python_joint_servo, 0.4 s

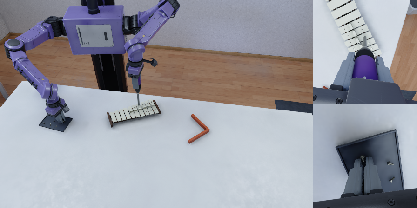R joints 96 32 73 81 70 91 -46, 575 -157 15, 0 0 -100, 91 -41 0, 7. L joints 148 41 35 100 -23 -91 -45, 500 254 196, 0 -2 -100, -97 26 0, 37. Torso joints 625. Base. Camera 1466 341 1040, -70 1 -72, 2 100 -1
right.servo_j([1.668, 0.557, 1.268, 1.405, 1.221, 1.596, -0.804])
right.gripper.move(0.007)
left.servo_j([2.582, 0.707, 0.607, 1.746, -0.402, -1.585, -0.781])
left.gripper.move(0.037)
torso.move(0.625)
base.move(0.000, 0.000, 0.000)

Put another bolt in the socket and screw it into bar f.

right.servo_j([1.666, 0.558, 1.267, 1.407, 1.220, 1.594, -0.802])
left.servo_j([2.581, 0.698, 0.610, 1.750, -0.400, -1.579, -0.774])
left.gripper.move(0.033)
